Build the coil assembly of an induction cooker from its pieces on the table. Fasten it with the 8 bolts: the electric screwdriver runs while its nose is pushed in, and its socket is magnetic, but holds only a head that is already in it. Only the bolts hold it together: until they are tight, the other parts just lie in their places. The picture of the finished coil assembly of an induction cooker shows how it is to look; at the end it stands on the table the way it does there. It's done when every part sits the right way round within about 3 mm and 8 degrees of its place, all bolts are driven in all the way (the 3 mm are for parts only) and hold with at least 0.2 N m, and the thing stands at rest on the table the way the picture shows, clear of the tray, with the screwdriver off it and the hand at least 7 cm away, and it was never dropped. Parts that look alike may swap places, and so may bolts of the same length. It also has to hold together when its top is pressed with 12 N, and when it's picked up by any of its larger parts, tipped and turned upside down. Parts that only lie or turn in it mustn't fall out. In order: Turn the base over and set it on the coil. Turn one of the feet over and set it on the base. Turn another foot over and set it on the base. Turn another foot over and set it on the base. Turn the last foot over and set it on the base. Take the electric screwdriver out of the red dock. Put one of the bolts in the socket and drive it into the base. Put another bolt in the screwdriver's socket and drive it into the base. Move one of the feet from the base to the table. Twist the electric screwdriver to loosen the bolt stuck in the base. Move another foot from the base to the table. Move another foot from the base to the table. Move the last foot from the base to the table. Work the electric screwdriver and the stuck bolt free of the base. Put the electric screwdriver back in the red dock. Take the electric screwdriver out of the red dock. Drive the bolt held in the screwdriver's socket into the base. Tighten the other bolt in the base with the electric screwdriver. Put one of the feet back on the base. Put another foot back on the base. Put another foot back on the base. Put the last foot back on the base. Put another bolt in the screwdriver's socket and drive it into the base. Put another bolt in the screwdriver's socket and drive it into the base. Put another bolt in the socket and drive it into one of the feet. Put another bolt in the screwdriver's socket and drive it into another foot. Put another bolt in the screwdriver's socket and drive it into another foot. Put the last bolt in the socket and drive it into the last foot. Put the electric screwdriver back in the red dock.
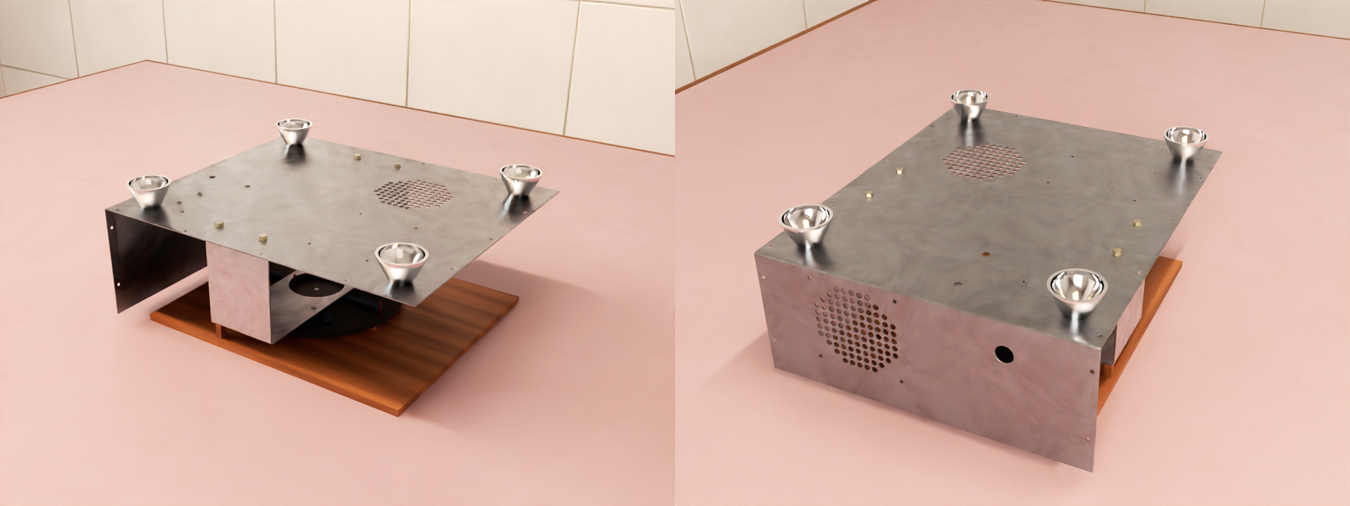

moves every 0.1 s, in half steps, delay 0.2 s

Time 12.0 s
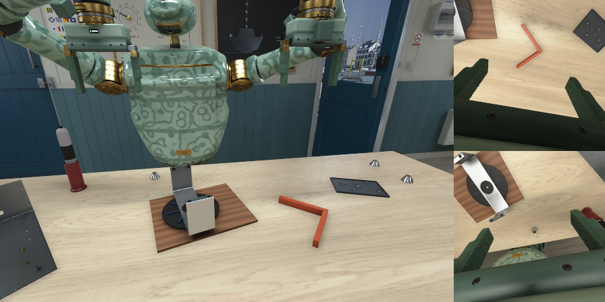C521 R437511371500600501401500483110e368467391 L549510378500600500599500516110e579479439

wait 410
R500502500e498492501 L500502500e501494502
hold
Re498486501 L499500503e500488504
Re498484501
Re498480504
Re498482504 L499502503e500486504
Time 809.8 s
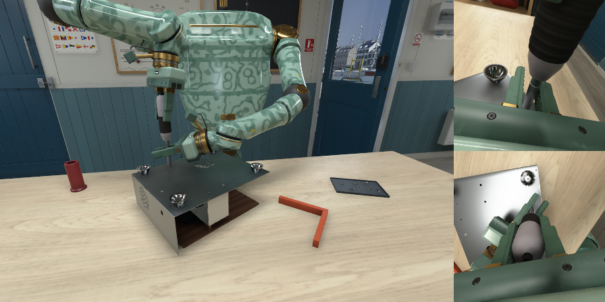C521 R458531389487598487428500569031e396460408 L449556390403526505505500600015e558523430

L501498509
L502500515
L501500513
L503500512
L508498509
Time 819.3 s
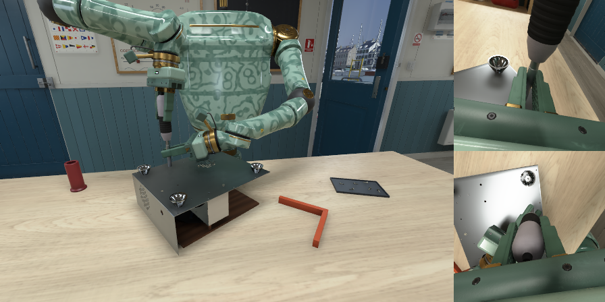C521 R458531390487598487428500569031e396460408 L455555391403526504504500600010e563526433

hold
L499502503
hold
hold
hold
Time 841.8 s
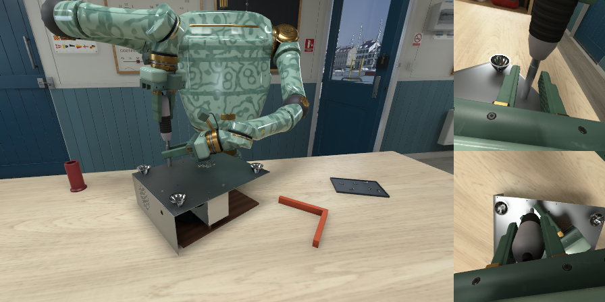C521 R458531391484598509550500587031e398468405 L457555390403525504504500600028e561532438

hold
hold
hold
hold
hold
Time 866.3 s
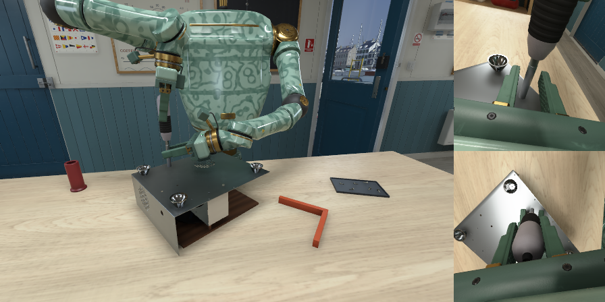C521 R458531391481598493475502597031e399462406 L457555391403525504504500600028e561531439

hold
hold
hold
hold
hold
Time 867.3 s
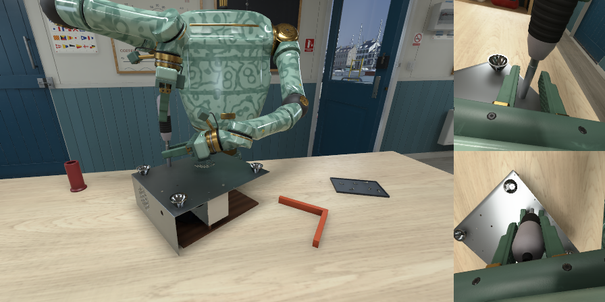C521 R458531390481598493475502597031e399462406 L457555391403525504504500600028e561531439

hold
hold
hold
hold
hold
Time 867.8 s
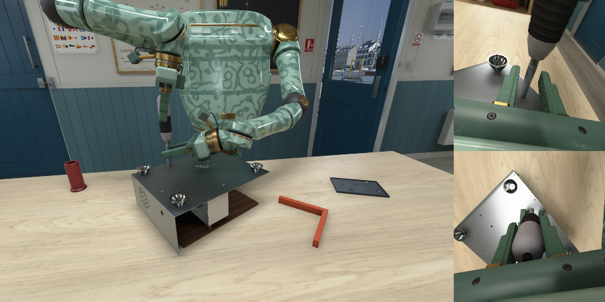C521 R458531391481598493475502597031e399462406 L457555391403525504504500600028e561531439

hold
hold
hold
hold
hold
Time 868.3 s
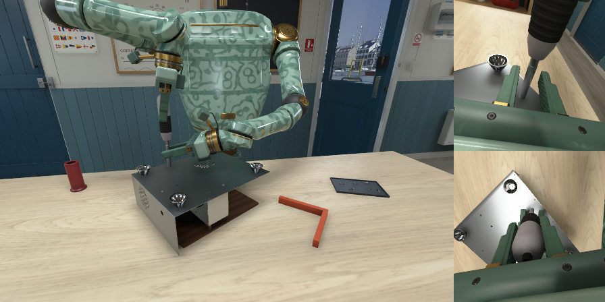C521 R458531391481598493475502597031e399462406 L457555391403525504504500600028e561531439

hold
hold
hold
hold
hold
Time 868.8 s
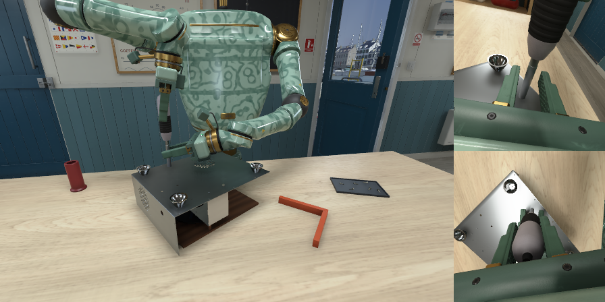C521 R458531391481598493475502597031e399462406 L457555391403525504504500600028e561531439

hold
hold
hold
hold
hold
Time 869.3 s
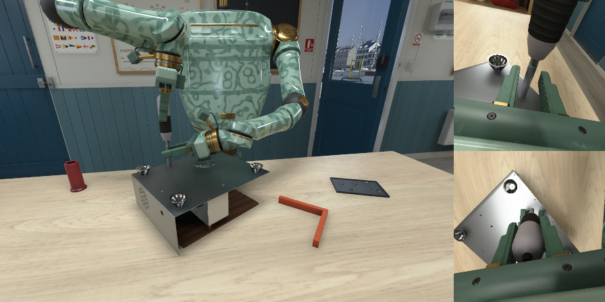C521 R458531391481598493476502597031e399462406 L457555391403525504504500600028e561531439

hold
hold
hold
hold
hold
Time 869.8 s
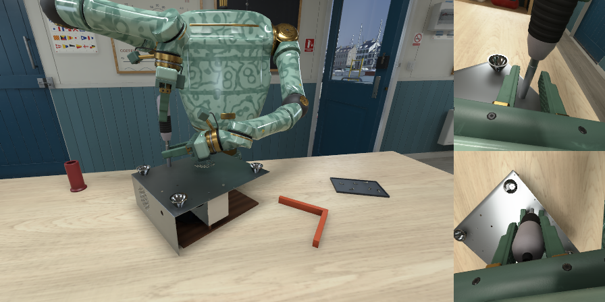C521 R458531391481598493475502597031e399462406 L457555391403525504504500600028e561531439

hold
hold
hold
hold
hold
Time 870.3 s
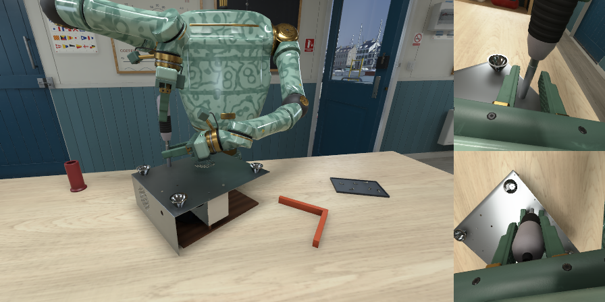C521 R458531390481598493476502597031e399462406 L457555391403525504504500600028e561531439

hold
hold
hold
hold
hold
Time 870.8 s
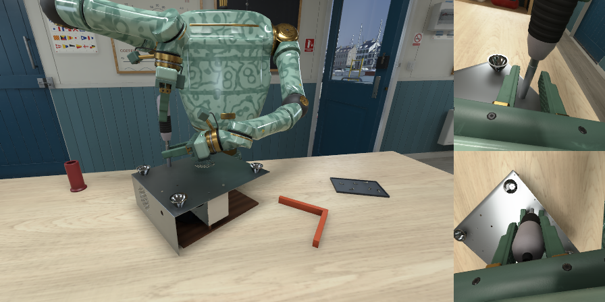C521 R458531391481598493475502597031e399462406 L457555391403525504504500600028e561531439

hold
hold
hold
hold
hold
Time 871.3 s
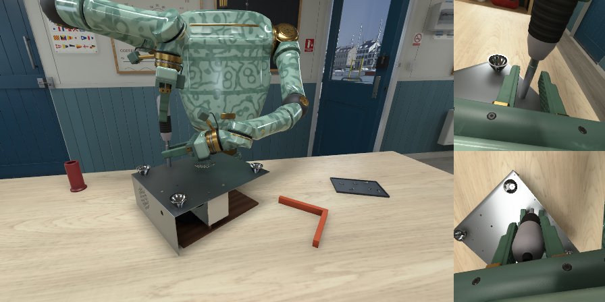C521 R458531390481598493475502597031e399462406 L457555391403525504504500600028e561531439

hold
hold
hold
hold
hold
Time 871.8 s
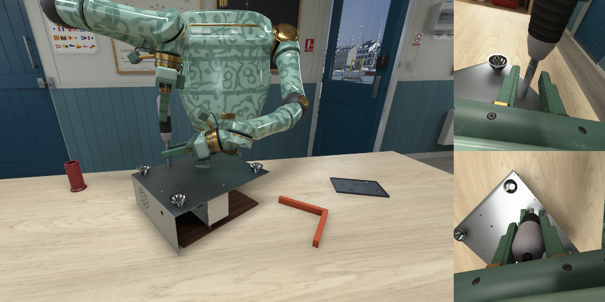C521 R458531390481598493475502597031e399462406 L457555391403525504504500600028e561531439

hold
hold
hold
hold
hold
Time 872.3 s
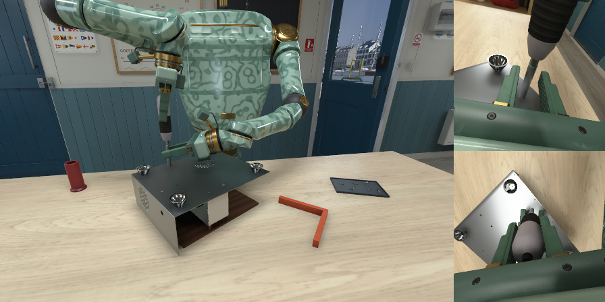C521 R458531390481598493475502597031e399462406 L457555391403525504504500600028e561531439

hold
hold
hold
hold
hold
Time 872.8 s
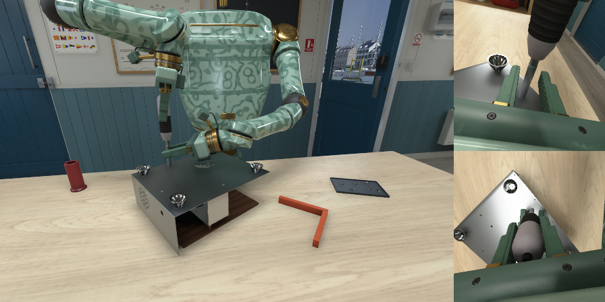C521 R458531391481598493476502597031e399462406 L457555391403525504504500600028e561531439

hold
hold
hold
hold
hold
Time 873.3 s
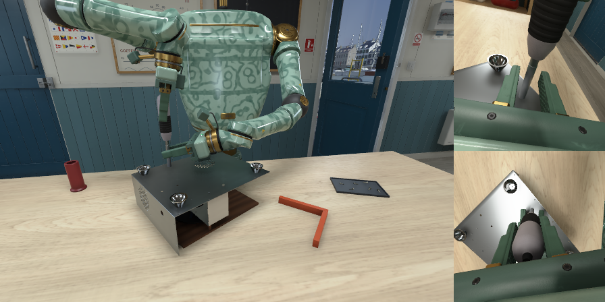C521 R458531391481598493475502597031e399462406 L457555391403525504504500600028e561531439

hold
hold
hold
hold
hold
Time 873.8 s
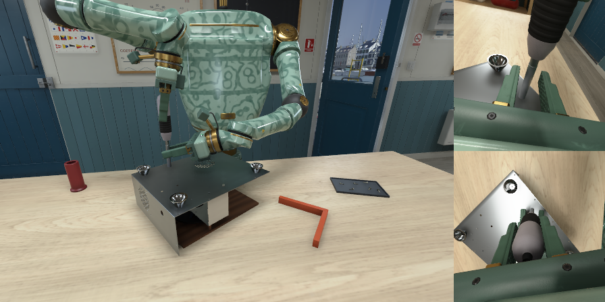C521 R458531390481598493475502597031e399462406 L457555391403525504504500600028e561531439

hold
hold
hold
hold
hold
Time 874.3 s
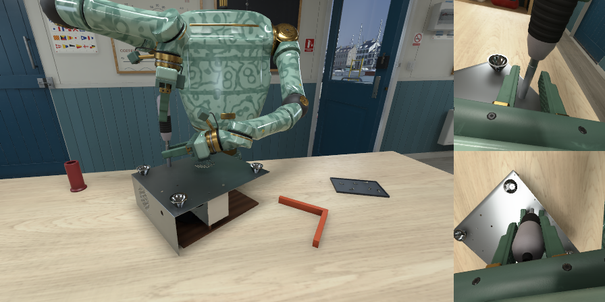C521 R458531390481598493475502597031e399462406 L457555391403525504504500600028e561531439

hold
hold
hold
hold
hold
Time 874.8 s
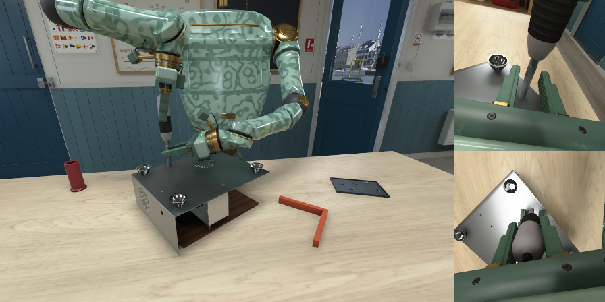C521 R458531390481598493475502597031e399462406 L457555391403525504504500600028e561531439

hold
hold
hold
hold
hold
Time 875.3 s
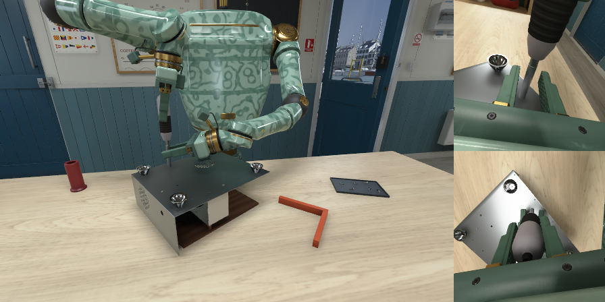C521 R458531390481598493475502597031e399462406 L457555391403525504504500600028e561531439

hold
hold
hold
hold
hold
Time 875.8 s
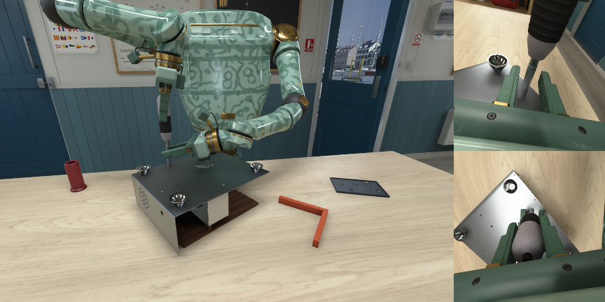C521 R458531390481598493475502597031e399462406 L457555391403525504504500600028e561531439

hold
hold
hold
hold
hold
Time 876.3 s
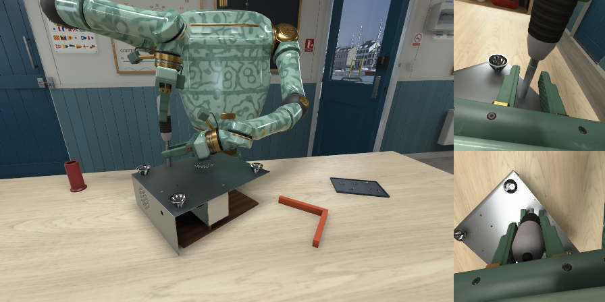C521 R458531390481598493475502597031e399462406 L457555391403525504504500600028e561531439

hold
hold
hold
hold
hold
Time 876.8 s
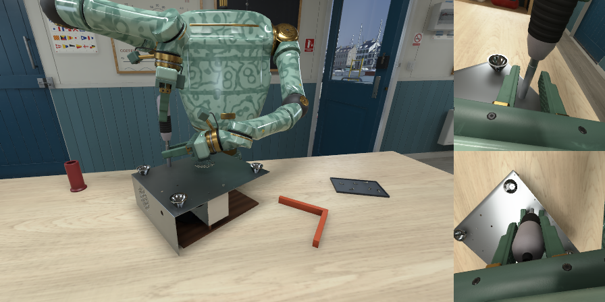C521 R458531390481598493475502597031e399462406 L457555391403525504504500600028e561531439

hold
hold
hold
hold
hold
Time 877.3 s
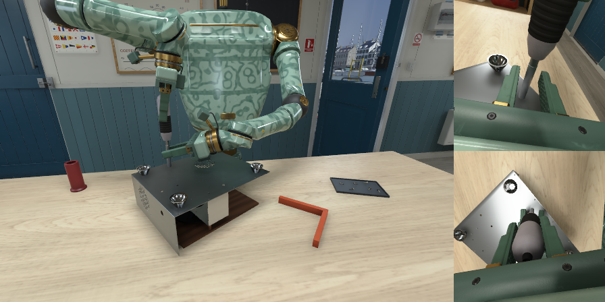C521 R458531390481598493475502597031e399462406 L457555391403525504504500600028e561531439

hold
hold
hold
hold
hold
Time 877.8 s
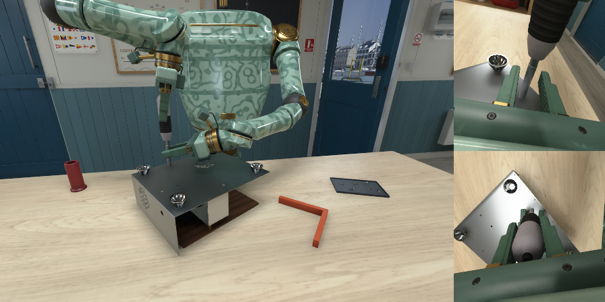C521 R458531390481598493475502597031e399462406 L457555391403525504504500600028e561531439

hold
hold
hold
hold
hold
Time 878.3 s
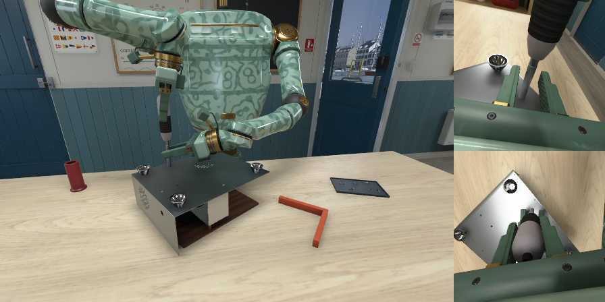C521 R458531390481598493476502597031e399462406 L457555391403525504504500600028e561531439

hold
hold
hold
hold
hold
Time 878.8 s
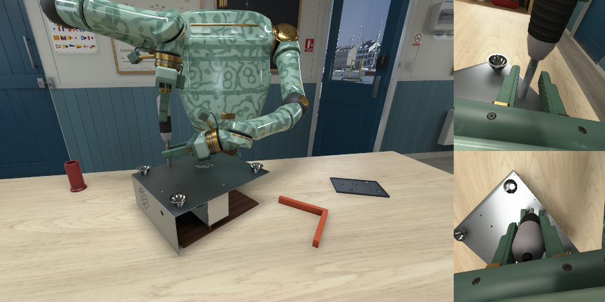C521 R458531390481598493476502597031e399462406 L457555391403525504504500600028e561531439

hold
hold
hold
hold
hold
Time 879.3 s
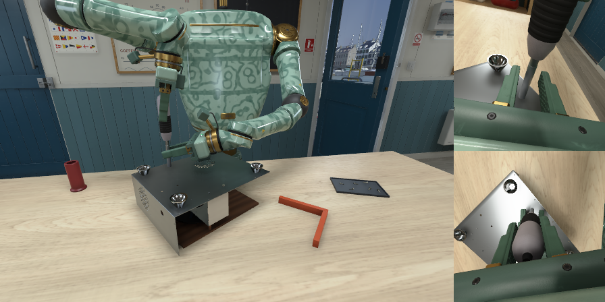C521 R458531390481598493475502597031e399462406 L457555391403525504504500600028e561531439

hold
R500500500
R500500500503500501500
hold
R500498500502500499500
